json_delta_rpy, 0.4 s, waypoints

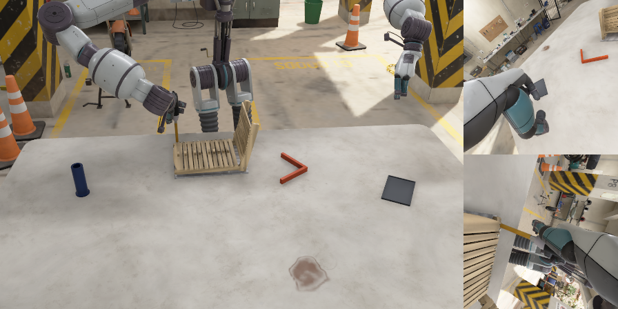R 238 -275 162, -14 89 -44, -96 -23 -17, 0, tips 86 117 97, 31 58 100, 7 49 86. L 604 417 234, 0 0 -100, -71 70 0, 16, tips 24 -33 133, 26 -84 135, 9 -55 93. Base. Camera 1711 -815 966, -75 37 -54, 44 90 0

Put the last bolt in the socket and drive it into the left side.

{"right": {"position": {"x": 1.3, "y": 0.4, "z": -0.1}, "rotation": {"roll": -0.4, "pitch": 0.3, "yaw": 0.0}, "thumb": {"thumb_x": -2.6, "thumb_y": 0.9, "thumb_z": 0.9}, "index": {"index_x": 0.1, "index_y": 0.5, "index_z": -3.3}, "middle": {"middle_x": 0.9, "middle_y": 2.5, "middle_z": -5.5}}, "left": {"position": {"x": 0.0, "y": 0.0, "z": 0.1}, "rotation": {"roll": 0.3, "pitch": -0.1, "yaw": 0.0}, "thumb": {"thumb_x": -0.1, "thumb_y": 0.1, "thumb_z": 0.0}, "index": {"index_x": 0.0, "index_y": -0.1, "index_z": 0.0}, "middle": {"middle_x": 0.0, "middle_y": 0.0, "middle_z": 0.1}}, "base": {"forward": 0.1, "left": -0.7, "turn_left": 0.0}}
